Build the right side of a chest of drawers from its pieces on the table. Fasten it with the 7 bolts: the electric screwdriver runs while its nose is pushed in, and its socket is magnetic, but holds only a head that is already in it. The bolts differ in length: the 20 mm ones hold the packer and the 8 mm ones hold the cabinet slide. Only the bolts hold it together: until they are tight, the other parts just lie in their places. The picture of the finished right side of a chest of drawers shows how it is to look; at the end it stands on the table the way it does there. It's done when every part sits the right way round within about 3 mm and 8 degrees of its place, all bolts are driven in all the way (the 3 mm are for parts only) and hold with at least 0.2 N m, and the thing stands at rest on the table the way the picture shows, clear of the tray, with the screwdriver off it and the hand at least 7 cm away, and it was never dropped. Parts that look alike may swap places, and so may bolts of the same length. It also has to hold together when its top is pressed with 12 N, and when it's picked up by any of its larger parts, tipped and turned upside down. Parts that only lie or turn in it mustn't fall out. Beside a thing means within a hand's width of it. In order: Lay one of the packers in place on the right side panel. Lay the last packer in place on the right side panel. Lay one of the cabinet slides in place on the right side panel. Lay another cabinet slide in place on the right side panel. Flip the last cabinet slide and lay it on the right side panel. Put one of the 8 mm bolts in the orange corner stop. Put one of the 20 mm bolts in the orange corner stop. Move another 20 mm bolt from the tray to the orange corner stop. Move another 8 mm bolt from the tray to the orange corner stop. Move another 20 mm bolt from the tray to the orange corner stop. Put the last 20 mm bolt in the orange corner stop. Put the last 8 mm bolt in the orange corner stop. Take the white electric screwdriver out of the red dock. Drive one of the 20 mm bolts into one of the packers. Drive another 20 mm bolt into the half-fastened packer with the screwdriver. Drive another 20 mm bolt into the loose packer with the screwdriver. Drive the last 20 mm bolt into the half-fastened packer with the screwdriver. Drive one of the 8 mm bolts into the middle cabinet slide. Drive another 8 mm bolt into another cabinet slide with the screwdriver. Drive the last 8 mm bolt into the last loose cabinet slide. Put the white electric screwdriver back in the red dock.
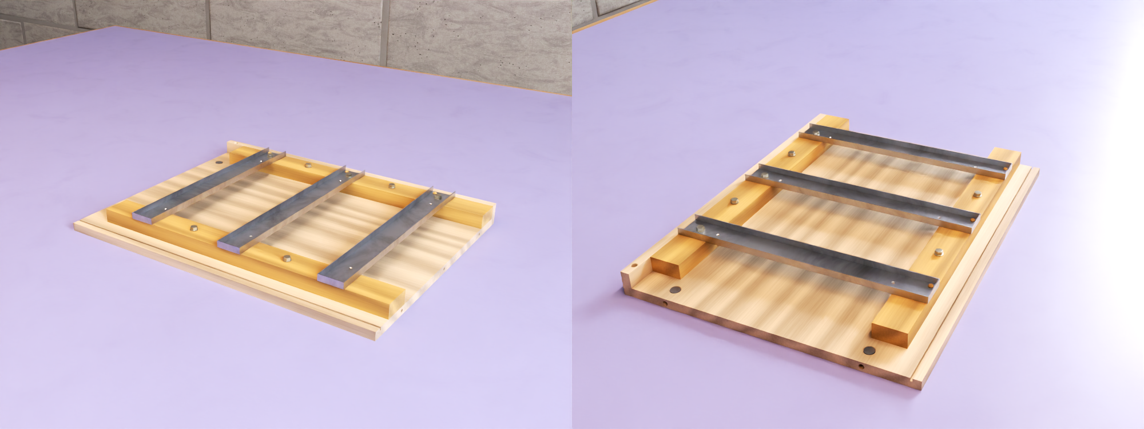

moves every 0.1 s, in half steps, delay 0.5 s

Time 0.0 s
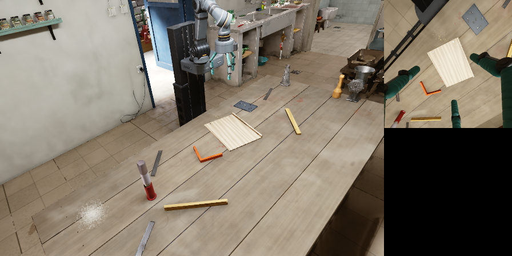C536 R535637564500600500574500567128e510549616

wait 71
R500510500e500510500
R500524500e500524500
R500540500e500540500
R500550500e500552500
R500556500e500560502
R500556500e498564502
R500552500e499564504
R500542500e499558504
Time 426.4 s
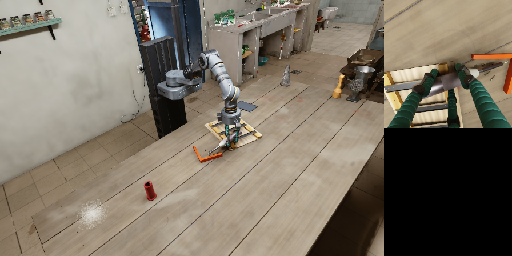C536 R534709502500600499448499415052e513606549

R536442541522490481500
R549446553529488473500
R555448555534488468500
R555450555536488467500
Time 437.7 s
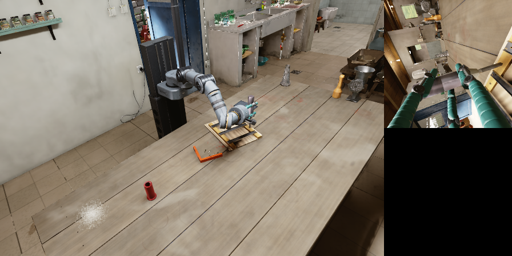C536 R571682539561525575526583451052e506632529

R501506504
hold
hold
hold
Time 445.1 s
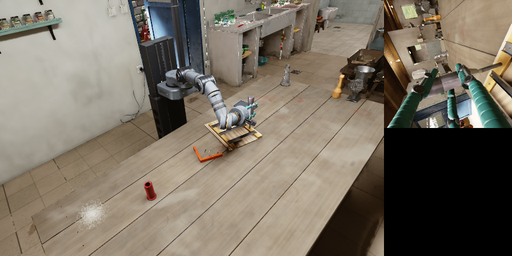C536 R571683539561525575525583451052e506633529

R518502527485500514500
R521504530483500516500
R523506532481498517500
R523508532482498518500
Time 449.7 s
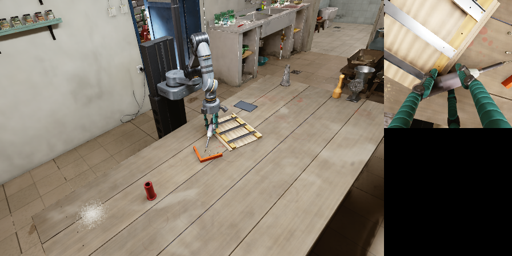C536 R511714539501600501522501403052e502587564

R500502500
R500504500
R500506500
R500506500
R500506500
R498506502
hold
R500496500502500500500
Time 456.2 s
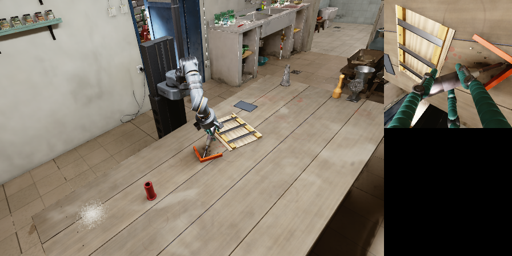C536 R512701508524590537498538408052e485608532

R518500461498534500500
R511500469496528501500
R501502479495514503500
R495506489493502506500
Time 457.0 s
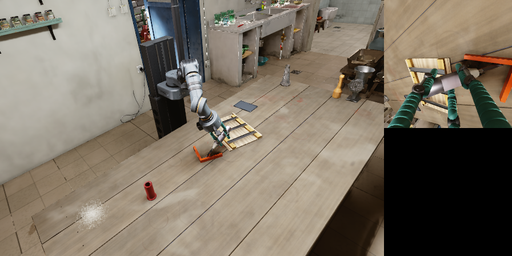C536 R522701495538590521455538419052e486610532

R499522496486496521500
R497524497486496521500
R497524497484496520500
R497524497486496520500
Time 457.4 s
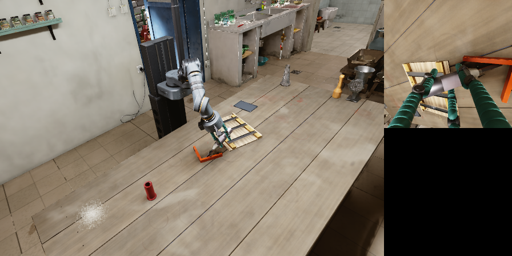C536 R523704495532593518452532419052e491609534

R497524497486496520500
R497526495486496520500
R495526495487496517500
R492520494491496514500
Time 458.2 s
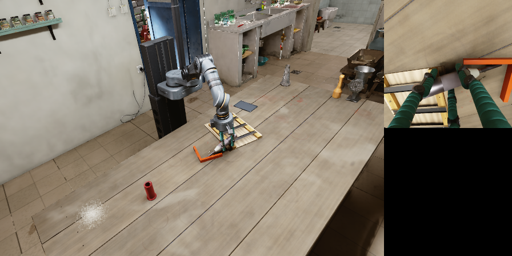C536 R528714497504600503446505416052e508610542

hold
R492498492
R494494493
R497494495
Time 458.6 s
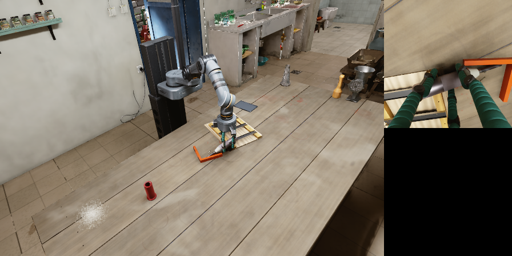C536 R528716497500600500446500416052e509610543

R497496497
R500496500
R505494505
R510492508
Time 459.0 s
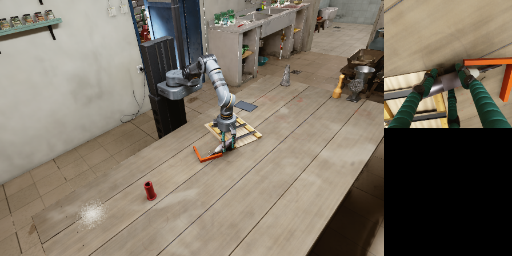C536 R528716498499600500446500416052e510610543

R515490511
R518486515
R518480516
R515478513
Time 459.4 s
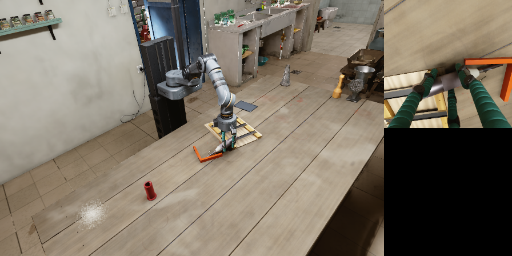C536 R529715498500600500447500415052e510609544

R510482508
R505490505
hold
hold
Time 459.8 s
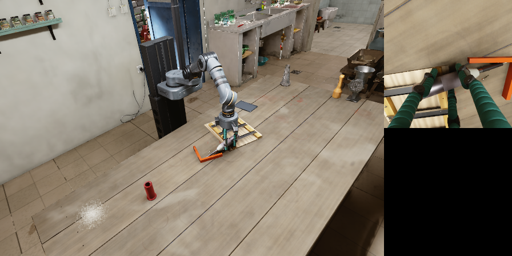C536 R532713500500600499448499415052e512607547

hold
hold
hold
hold
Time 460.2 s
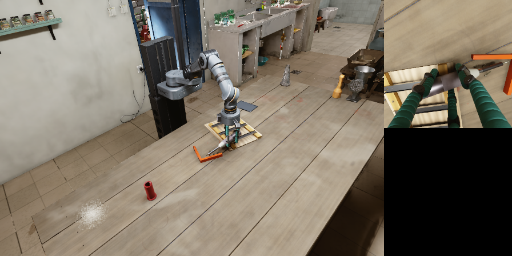C536 R534711502500600499448499415052e513606548

hold
R500496500
hold
R500494500
R502490502
R503482503
R505472503
R505462503
R501452504502500500500
R499444506505500495500
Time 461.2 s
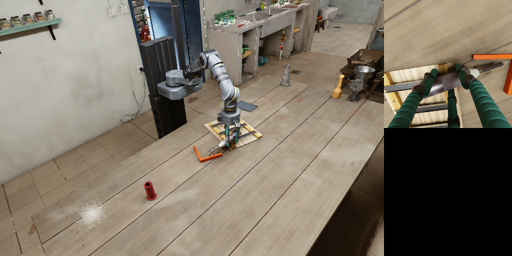C536 R534710502500600499448499415052e513606548

R500436510509500486500
R502434518515500474500
R506434525523498464500
R507436529527498457500
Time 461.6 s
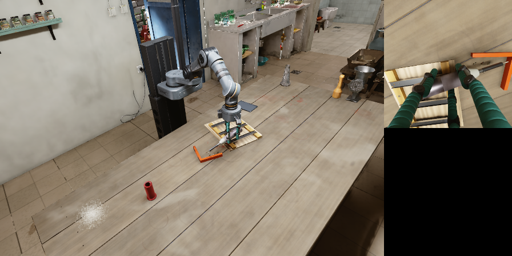C536 R535702503500600500448500415052e512602551

R505438530530498452500
R501442531532498450500
R498448529531498448500
R494454526531500448500
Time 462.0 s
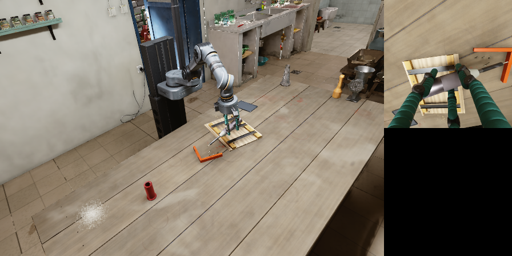C536 R536689507517598510450518415052e503596551

R489460523529500448500
R484466520530498450500
R484474518530498450500
R483484514527500455500
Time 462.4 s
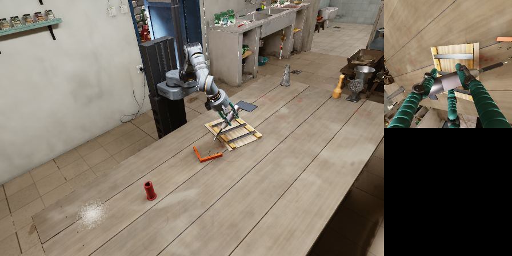C536 R536677513550581531465552422052e489595544

R484494510523500464500
R488504509517500474500
R493516506509500484500
R497522503505500493500
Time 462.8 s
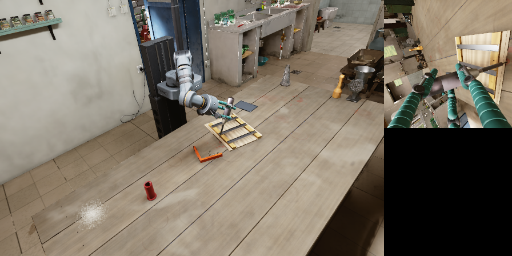C536 R533670517575549545490576435052e476602534

R500524500
R500522500
R500516502
R500510502
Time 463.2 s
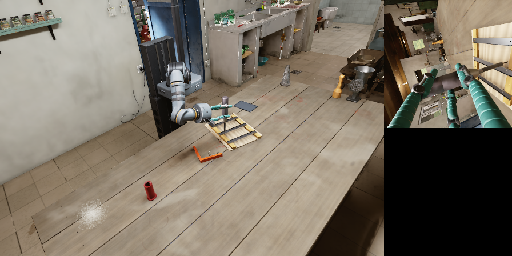C536 R531671519583526550507583445052e469612526

hold
hold
hold
R498500500
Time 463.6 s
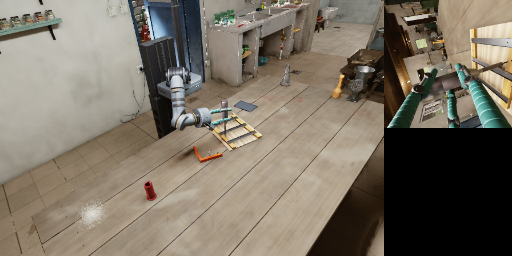C536 R531675519583525550508584446052e469616524

hold
hold
hold
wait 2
R500498500
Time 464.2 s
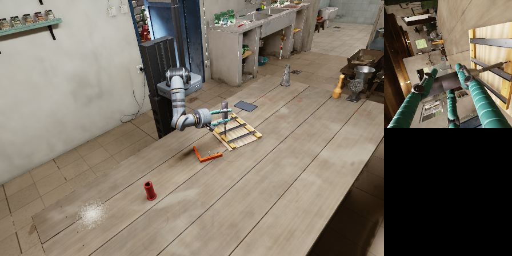C536 R531676519583525550507584446052e469617524

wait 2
R498502498
R497504497
R498504498
hold
R500500502
R500500502
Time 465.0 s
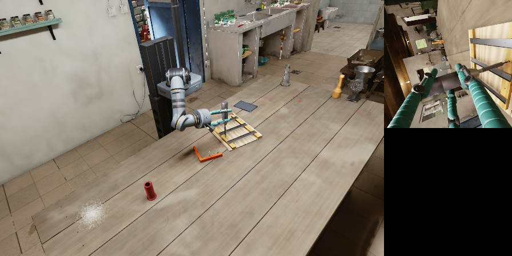C536 R531677519583525550507584446052e469617524

R500502502
hold
R500502500
R500502500
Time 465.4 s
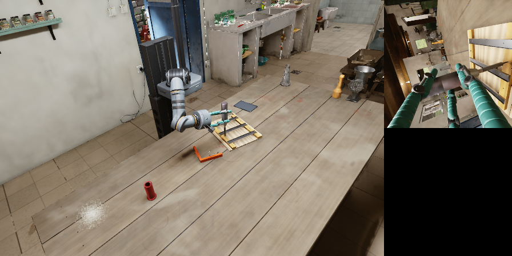C536 R530678519583525550507584446052e469618524

R498504500
R498506500
R498508500
R500508500
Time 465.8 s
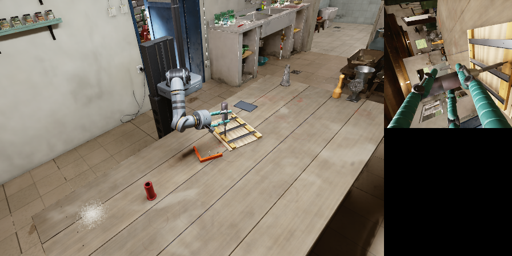C536 R530678519583525550507584446052e469618523

R500506500
R500506500
R500508500
hold
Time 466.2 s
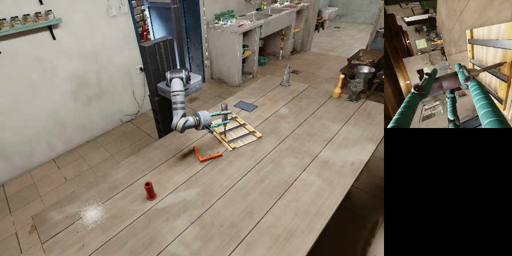C536 R530680519583525550508584446052e469619523

R498498500
hold
hold
hold
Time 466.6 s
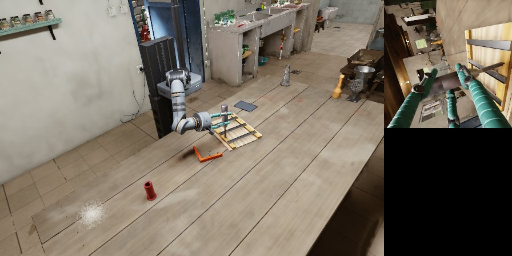C536 R531681519583525550508584446052e469621522

hold
hold
hold
R500500500
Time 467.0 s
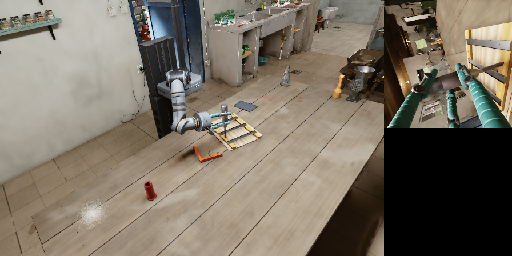C536 R530681519583525550508584446052e469620523

R500504500
R500506500
R500508500
hold
R500506500
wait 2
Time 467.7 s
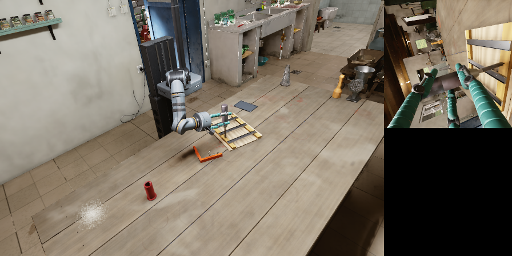C536 R530681519583524550508584446052e469621522

R498506500
hold
hold
R500506500
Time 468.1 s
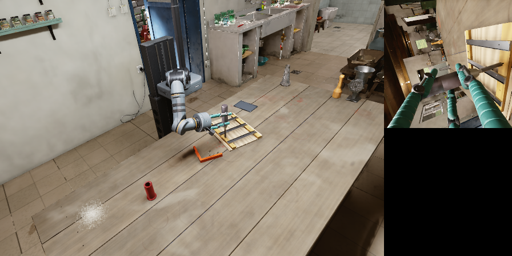C536 R530682519583524550508584446052e469621522

hold
hold
hold
hold
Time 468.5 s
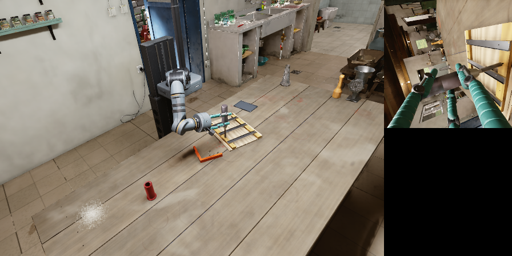C536 R530682519583524550508584446052e469621522

hold
R500506500
hold
hold
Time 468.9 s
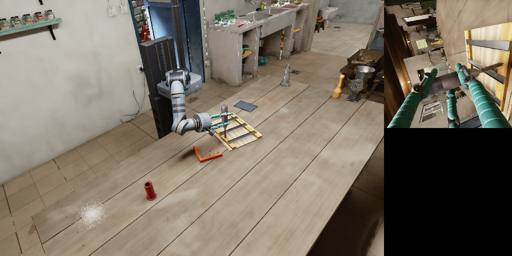C536 R530682519583524550508584446052e469621522

hold
R500506502
hold
R500506500
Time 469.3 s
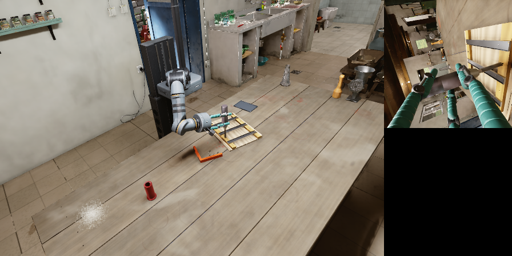C536 R530682519583524550508584446052e469622522

hold
hold
hold
hold
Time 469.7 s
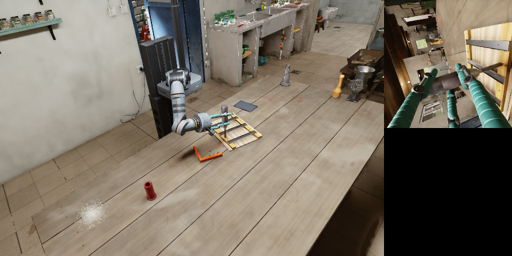C536 R530682519583524550508584446052e469621522

hold
R500506500
hold
hold
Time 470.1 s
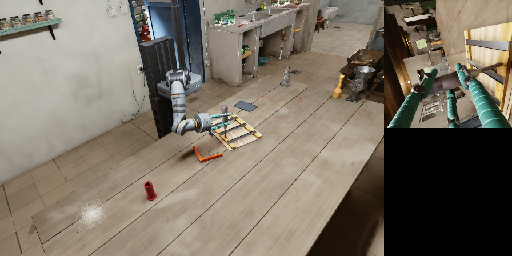C536 R530682519583524550508584446052e469622522

hold
hold
R498506500
hold
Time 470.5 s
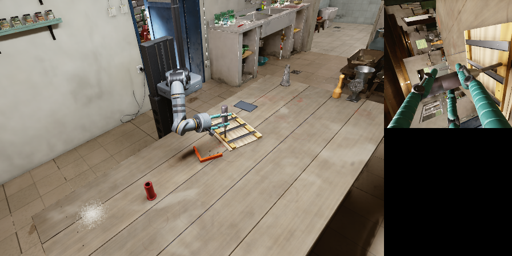C536 R530683519583524550508584446052e469622522

hold
R500506500
hold
hold
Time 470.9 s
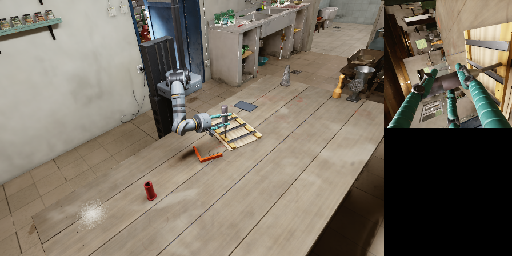C536 R530683519583524550508584446052e469622522

R500506500
hold
hold
R500506500
